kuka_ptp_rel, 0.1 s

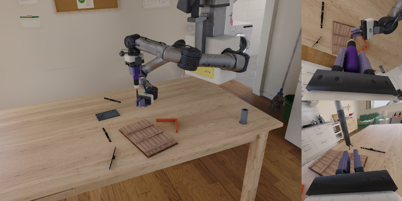R joints 48 44 -81 121 -40 -51 94, 519 -96 136, 91 41 0, 41 -91 0, 13. L joints 103 0 -84 71 100 -100 -16, 527 -94 338, 0 0 -100, -100 -3 0, 34. Torso joints 426. Base. Camera 1201 984 763, -52 -73 -43, -80 60 -4

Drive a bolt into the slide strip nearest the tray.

R: PTP_REL {A1 -0.16, A2 -0.03, A3 0.29, A4 -0.20, A5 -0.27, A6 0.24, A7 0.56}
R: GRIP(28.0)
L: PTP_REL {A1 -0.59, A2 0.59, A3 -0.25, A4 -0.68, A5 -0.65, A6 0.20, A7 -1.40}
L: GRIP(1.4)
